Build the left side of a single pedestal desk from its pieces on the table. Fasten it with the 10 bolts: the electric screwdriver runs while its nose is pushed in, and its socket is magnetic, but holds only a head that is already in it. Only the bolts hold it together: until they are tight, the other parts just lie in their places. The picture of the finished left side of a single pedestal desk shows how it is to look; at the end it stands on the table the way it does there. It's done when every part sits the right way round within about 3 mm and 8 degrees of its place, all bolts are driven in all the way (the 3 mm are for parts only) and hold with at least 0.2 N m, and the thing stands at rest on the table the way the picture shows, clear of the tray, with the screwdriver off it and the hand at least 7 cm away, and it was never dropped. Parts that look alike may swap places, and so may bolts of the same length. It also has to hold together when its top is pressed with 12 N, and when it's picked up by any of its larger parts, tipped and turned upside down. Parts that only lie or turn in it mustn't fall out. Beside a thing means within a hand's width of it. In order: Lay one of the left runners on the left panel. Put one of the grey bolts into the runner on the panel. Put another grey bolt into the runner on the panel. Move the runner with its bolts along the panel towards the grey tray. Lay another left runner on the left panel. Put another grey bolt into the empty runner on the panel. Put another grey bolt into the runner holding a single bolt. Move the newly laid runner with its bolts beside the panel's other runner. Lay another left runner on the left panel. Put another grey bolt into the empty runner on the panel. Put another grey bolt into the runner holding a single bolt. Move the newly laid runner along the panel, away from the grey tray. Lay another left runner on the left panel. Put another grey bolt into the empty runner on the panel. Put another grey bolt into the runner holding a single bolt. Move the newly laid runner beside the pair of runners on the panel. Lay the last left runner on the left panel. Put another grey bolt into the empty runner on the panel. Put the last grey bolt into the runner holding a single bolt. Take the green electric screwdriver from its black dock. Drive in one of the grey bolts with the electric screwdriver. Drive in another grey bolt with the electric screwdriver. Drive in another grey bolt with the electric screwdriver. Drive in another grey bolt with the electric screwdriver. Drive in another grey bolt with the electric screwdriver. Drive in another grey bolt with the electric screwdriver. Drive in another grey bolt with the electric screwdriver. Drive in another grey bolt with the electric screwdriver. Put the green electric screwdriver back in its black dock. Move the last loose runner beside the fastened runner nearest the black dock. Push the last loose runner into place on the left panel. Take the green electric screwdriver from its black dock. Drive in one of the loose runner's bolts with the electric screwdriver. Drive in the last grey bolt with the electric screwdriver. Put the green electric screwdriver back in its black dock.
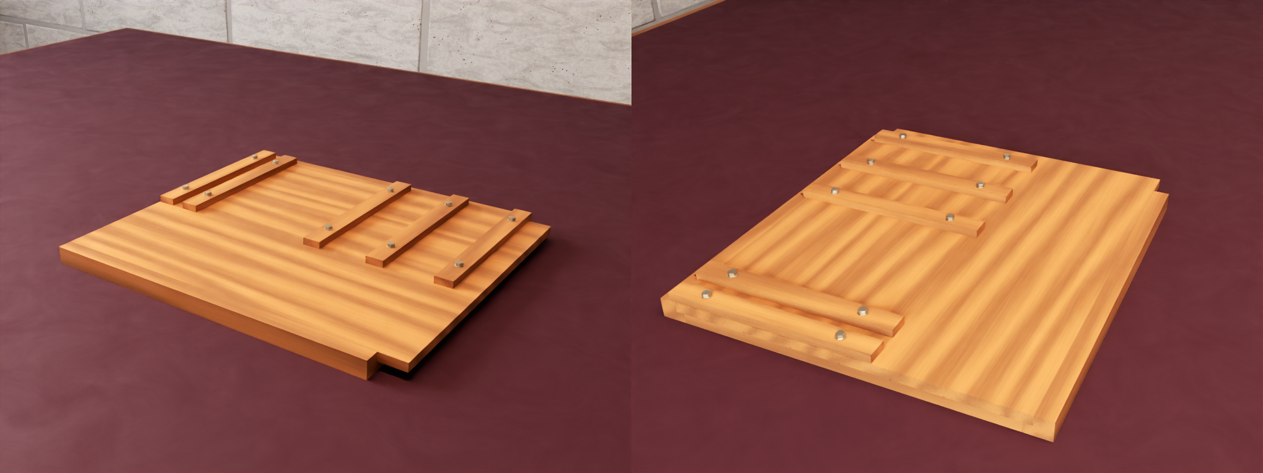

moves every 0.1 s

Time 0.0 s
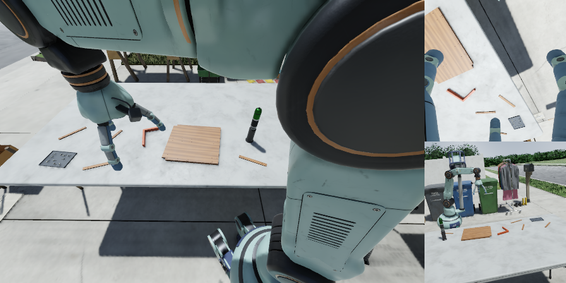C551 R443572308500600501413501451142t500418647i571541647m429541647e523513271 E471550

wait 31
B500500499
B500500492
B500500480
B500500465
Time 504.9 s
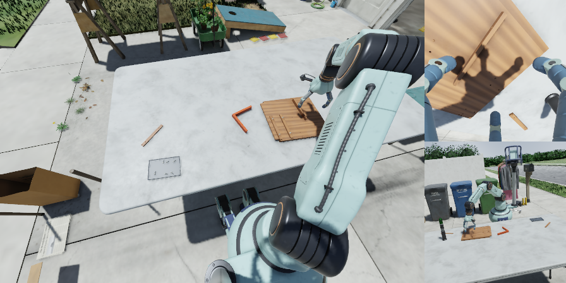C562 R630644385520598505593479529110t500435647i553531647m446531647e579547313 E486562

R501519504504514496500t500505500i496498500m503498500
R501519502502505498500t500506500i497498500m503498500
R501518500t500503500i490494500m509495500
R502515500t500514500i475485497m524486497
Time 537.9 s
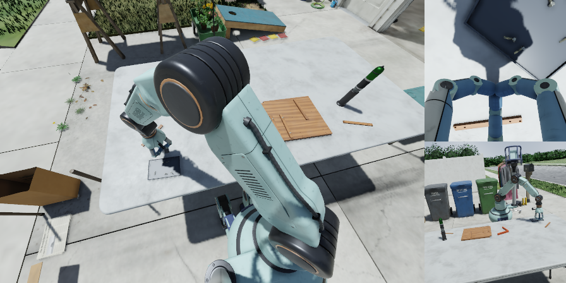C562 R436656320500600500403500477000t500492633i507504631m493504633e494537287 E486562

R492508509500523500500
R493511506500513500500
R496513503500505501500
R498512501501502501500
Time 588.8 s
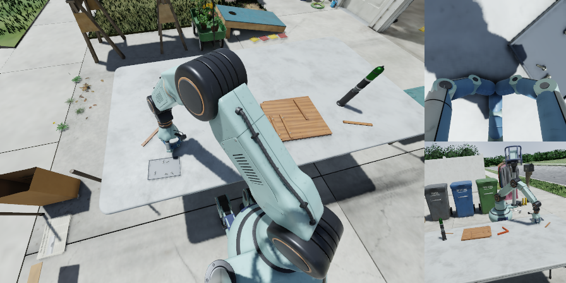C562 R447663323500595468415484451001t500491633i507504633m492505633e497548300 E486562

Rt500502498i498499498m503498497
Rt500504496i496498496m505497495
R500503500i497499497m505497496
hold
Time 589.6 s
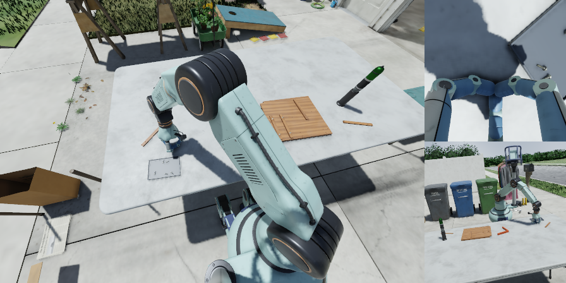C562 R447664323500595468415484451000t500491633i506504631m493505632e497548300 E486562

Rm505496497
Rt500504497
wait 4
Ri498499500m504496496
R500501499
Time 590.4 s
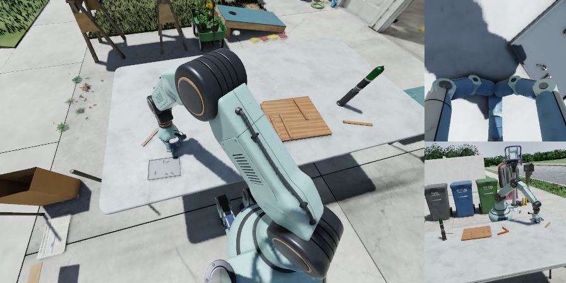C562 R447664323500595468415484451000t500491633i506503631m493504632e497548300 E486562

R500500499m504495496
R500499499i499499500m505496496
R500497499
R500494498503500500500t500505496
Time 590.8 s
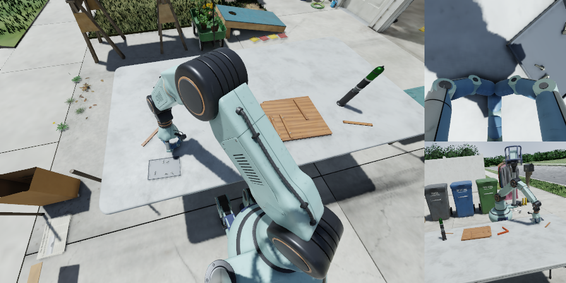C562 R447663323500595468415484451000t500491633i507504632m492503632e497547300 E486562

R501493496509499501500
R501494493516498501500i497498499
R502496490523497501500
R503497489526496502500t500504497m504498497
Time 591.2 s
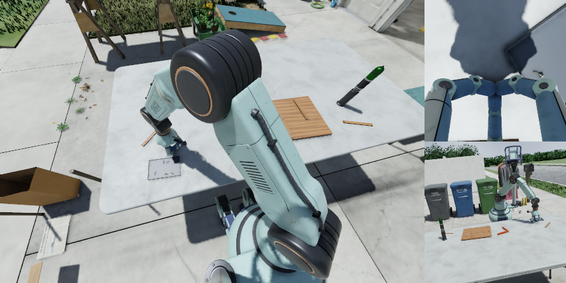C562 R447661321499600495417496445000t500492632i507504633m493503632e499537292 E486562

R502496488527496502500i497497497
R501497487526496501500
R501499487523496501500
R500502489516497501500
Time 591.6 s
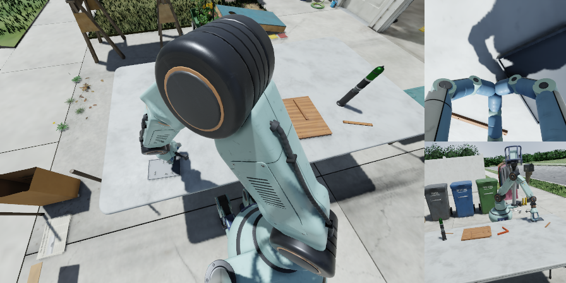C562 R448660316495595530421514441000t500492632i507503633m493504632e499529281 E486562

R500503492
R501503495499500499500m504498498
R501501495496500499500
R501500496495501499500
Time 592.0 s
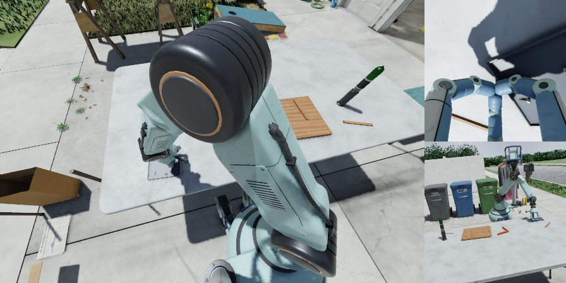C562 R448660313496596529421514441000t500492632i507503633m493504632e498529279 E486562

R501499496495500499500i496498497
R500498498
R499497501501500500500
R499496504505500501500
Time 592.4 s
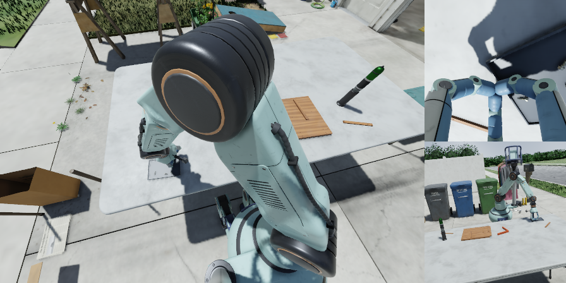C562 R448660313496596527421514440000t500492632i507503633m493504632e498529280 E486562

R500495506509500501500
R500496506508500501500
R499498503t500503498
hold
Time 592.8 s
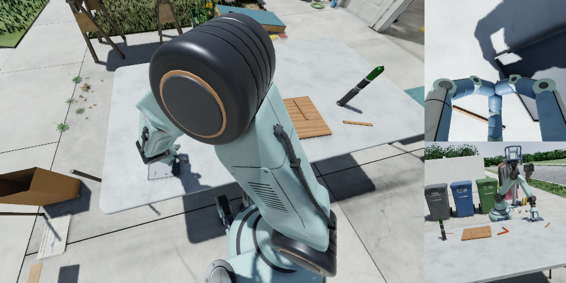C562 R448658315495594535421518442000t500492632i507503633m494504632e498528278 E486562

Ri495498497
hold
hold
hold
Ri495498496
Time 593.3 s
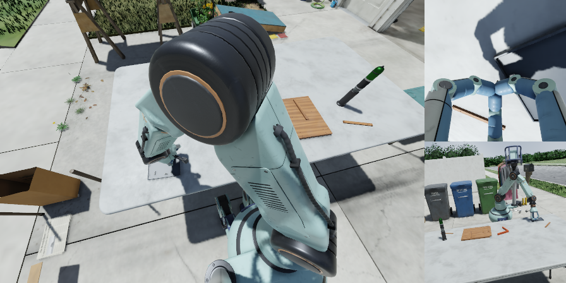C562 R448658315495594535421518442000t500492632i507503633m493504632e498528278 E486562

hold
hold
R500498500m503499498
R501495500
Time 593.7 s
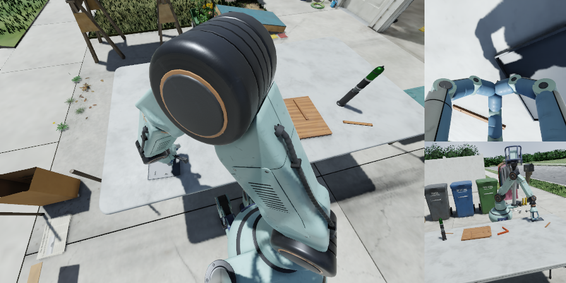C562 R448657315495594535421518442000t500492632i507503633m493504632e499528278 E486562

R503493501500501500500
R506492503500502500500
R511491505500502500500
R515491507499503500500
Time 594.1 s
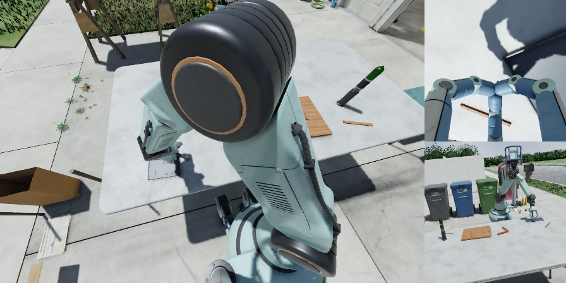C562 R452654316496594535419517444000t500492632i507503633m493504632e502525278 E486562

R520492510499504500500
R524494512499505500500m503499499
R529497514499506500500
R530499515499507500500
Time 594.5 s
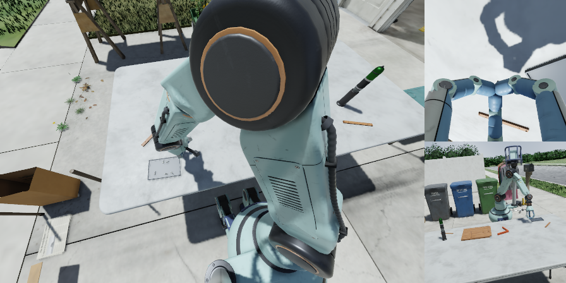C562 R463652322498594534415516450000t500492632i507503633m493504632e509522279 E486562

R531500514499507500500
R529499514499507500500
R530499514499507500500
R531499515499506500500
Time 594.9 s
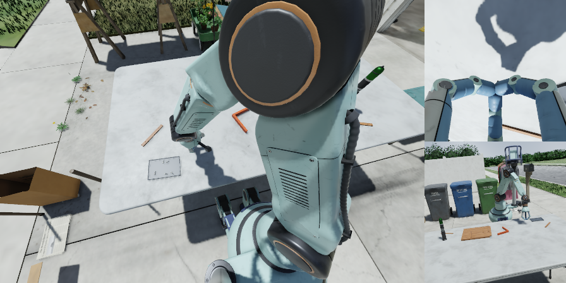C562 R476651328501595532410515459000t500492632i507503633m493504632e515520281 E486562

R531500514499506500500i494498495
R530500514499507500500
R530499514499507500500
R530499514500507499500
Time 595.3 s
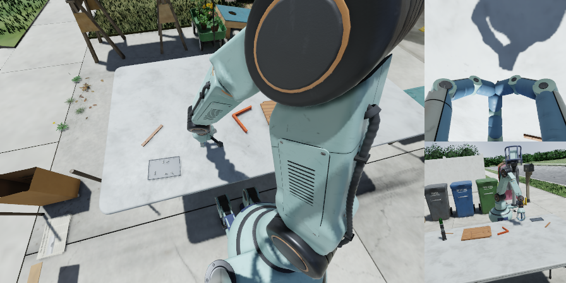C562 R490651334503595530406513468000t500492632i507504633m493504632e521519283 E486562

R530500515500507499500
R530500515499507500500
R530499515499506500500
R531499515500506499500
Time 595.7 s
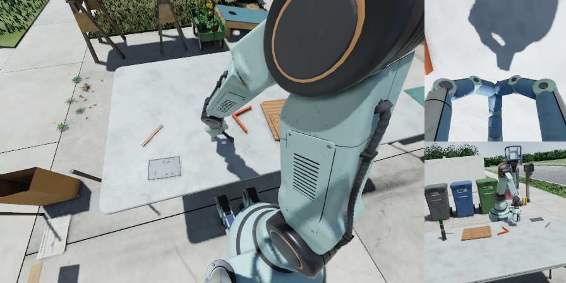C562 R503651341507596528403513477000t500492632i507504633m493504632e526518285 E486562

R530499514500507499500
R530499514500507500500
R530499515500507500500
R530499515500507499500i494497495
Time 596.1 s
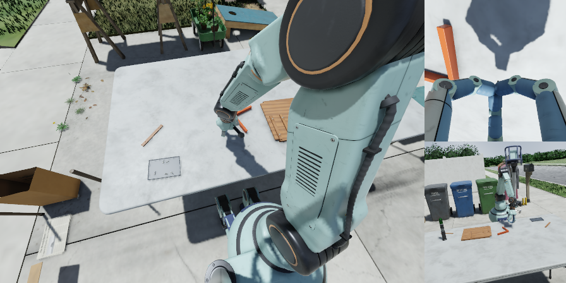C562 R517651347510596527402513488000t500492632i507504633m493504632e531518287 E486562

R531499515500507499500
R530499514500506499500
R530499514500506499500
R530499515500507500500
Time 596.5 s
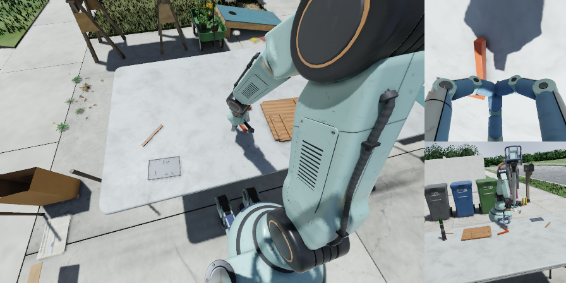C562 R530650353513596526401514498000t500492632i507504633m493504632e535519289 E486562

R530499515500507500500
R530499515500507499500
R530499515500507499500
R531499515500507499500m503500499
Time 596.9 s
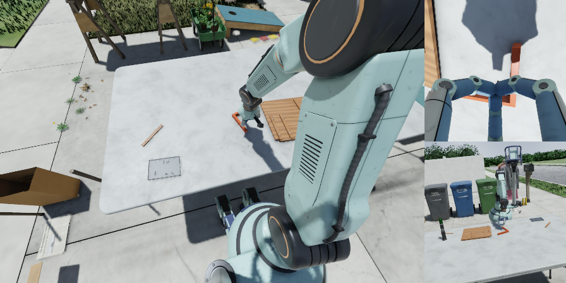C562 R544650360516596524401514508000t500492632i507504633m493504632e539521293 E486562

R532499515500506499500
R532499515500506499500i494497494
R531499514500507499500
R530498514501507499500m503499499
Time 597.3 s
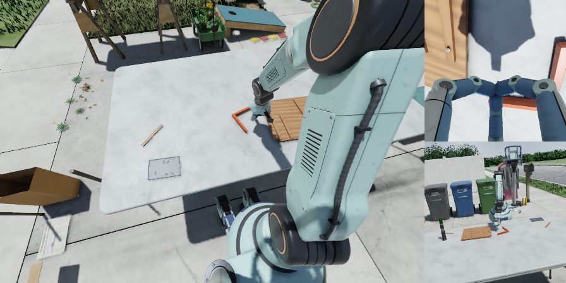C562 R558650366519596522403515518000t500492632i507504633m494505632e544523296 E486562

R530499515501507499500
R530499516500507499500t500502499
R530500515500506499500
R531500515501506499500m502498499
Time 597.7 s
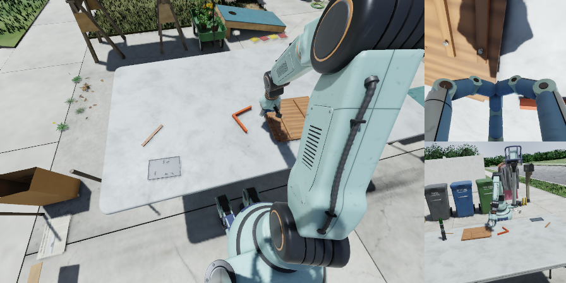C562 R571650373522595520405516528000t500492632i507504633m494505632e549526301 E486562

R531499515501507499500
R531499515501507499500
R531500514501507499500
R531499514501506499500
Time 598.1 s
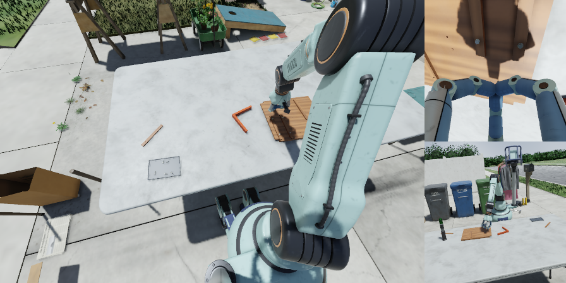C562 R585649379525595519409516538000t500492632i507504633m494505632e554530305 E486562

R531499514501506499500
R530499515501507499500
R530500515501507499500
R530500515501506499500
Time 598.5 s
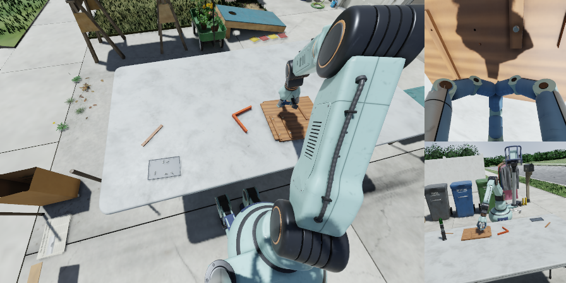C562 R599649386528595517413517547000t500492632i507504633m494505632e560536309 E486562

R530499515501506499500
R530499515501507498500
R529500514501507498500
R528502513501506499500
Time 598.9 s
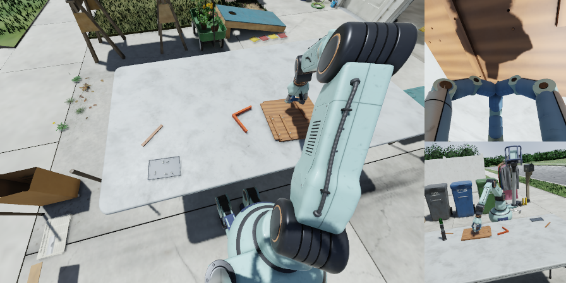C562 R612649392531594515419518555000t500492632i507504633m494505632e566543314 E486562

R526503512502505499500
R521504510502504499500
R515505507501503499500
R511506505500502499500
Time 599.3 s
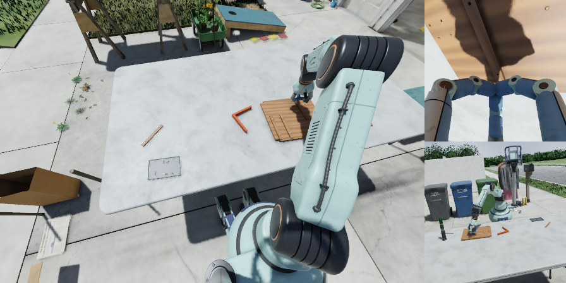C562 R621651396532594514422518560000t500492632i507504633m494505632e571549317 E486562

R507506504
R503506502501501500500
hold
hold
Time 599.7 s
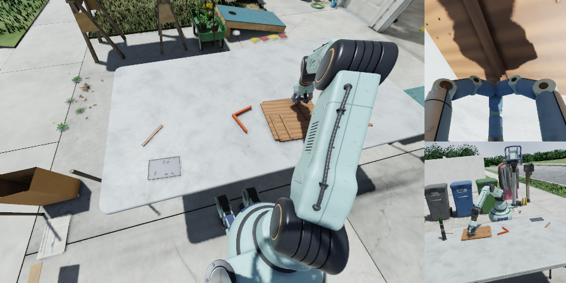C562 R622653397533593515423517561000t500492632i507504633m494505632e572552318 E486562

hold
R500501500m502498499
hold
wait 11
R500502500
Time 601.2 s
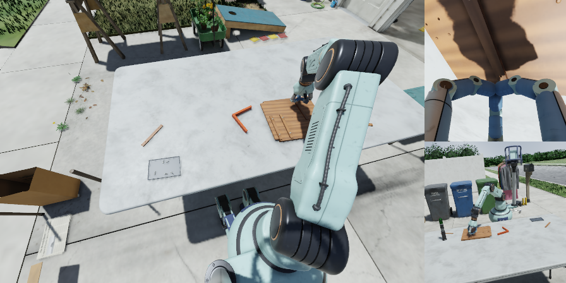C562 R622653397533593515423517561000t500492632i507504633m493504632e572552318 E486562

R500505499
R500505499
R499504500
Rt500502500
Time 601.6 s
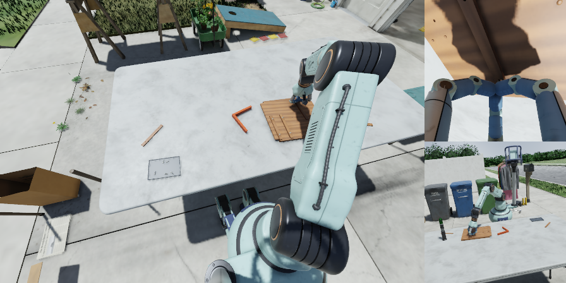C562 R622655397533593515423517561000t500492632i507504633m493504632e572552319 E486562

hold
hold
hold
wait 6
R501500500
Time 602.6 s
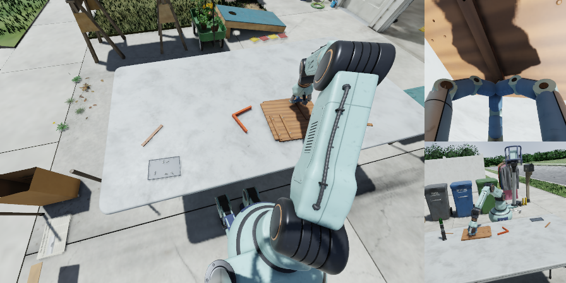C562 R622655397533593515423517561000t500493632i507504633m493504632e572552319 E486562

R502500500
hold
hold
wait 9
R500501500
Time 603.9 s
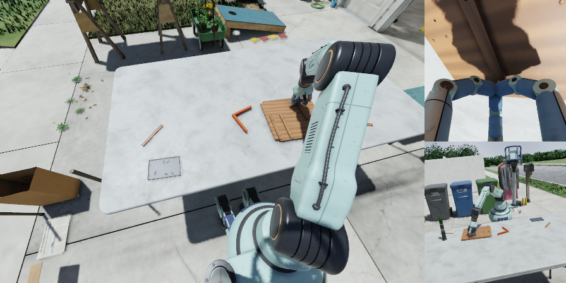C562 R622655397533593515423517561000t500493632i507504633m493504632e572553319 E486562

R500502500
R500502500
R500502500
hold
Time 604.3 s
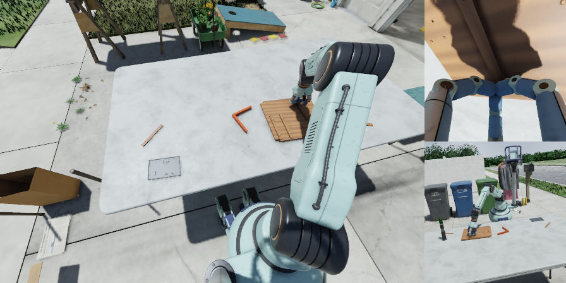C562 R622656397533593515423517561000t500493632i507504633m493504633e572553319 E486562

Rm503498498
hold
hold
hold
